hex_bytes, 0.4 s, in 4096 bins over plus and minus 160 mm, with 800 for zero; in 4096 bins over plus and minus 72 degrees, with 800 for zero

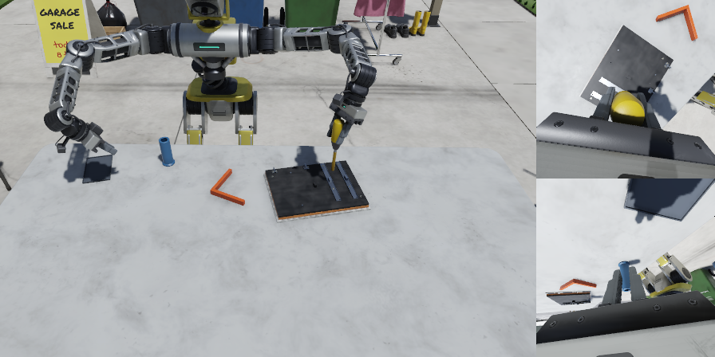R -533 841 1099, 45 82 36, -63 0 78, 14. L 217 750 1049, -32 93 -19, -50 0 86, 37. Base. Camera 978, 0 66 75, 100 0 0

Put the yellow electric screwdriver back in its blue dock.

800800800800800800DEEBB0AFF7837C78028A0BFF800800800
